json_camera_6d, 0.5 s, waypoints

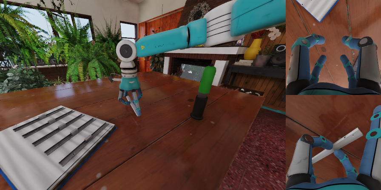R -51 40 424, 0 91 42, 89 -19 40, 8, tips 0 -10 110, 87 0 116, 0 11 110, -84 0 118. L -467 19 155, 0 90 43, 91 18 -37, 48, tips 0 30 123, 31 0 123, 0 -31 123, -31 0 123. Base. Head -29 25. Camera 247, 0 -91 -42
{"right": {"position": [-0.051, 0.040, 0.424], "rotation": [-0.448, -0.376, 0.811, 0.894, -0.192, 0.404], "gripper": 0.008, "thumb": [0.000, -0.010, 0.110], "index": [0.087, 0.000, 0.116], "middle": [0.000, 0.011, 0.110], "ring": [-0.084, 0.000, 0.118]}, "left": {"position": [-0.467, 0.019, 0.155], "rotation": [0.410, -0.390, 0.825, 0.912, 0.176, -0.371], "gripper": 0.048, "thumb": [0.000, 0.030, 0.123], "index": [0.031, 0.000, 0.123], "middle": [0.000, -0.031, 0.123], "ring": [-0.031, 0.000, 0.123]}, "base": [0.000, 0.000, 0.000], "head": [-0.507, 0.437]}

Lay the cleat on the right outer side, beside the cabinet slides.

{"right": {"position": [-0.051, -0.069, 0.373], "rotation": [-0.437, -0.383, 0.814, 0.900, -0.188, 0.394], "gripper": 0.000, "thumb": [0.000, -0.006, 0.107], "index": [0.083, 0.000, 0.118], "middle": [0.000, 0.005, 0.106], "ring": [-0.083, 0.000, 0.119]}, "left": {"position": [-0.467, -0.089, 0.104], "rotation": [0.403, -0.382, 0.832, 0.915, 0.171, -0.365], "gripper": 0.048, "thumb": [0.000, 0.030, 0.123], "index": [0.031, 0.000, 0.123], "middle": [0.000, -0.031, 0.123], "ring": [-0.031, 0.000, 0.122]}, "base": [0.000, 0.000, -0.001], "head": [-0.504, 0.437]}
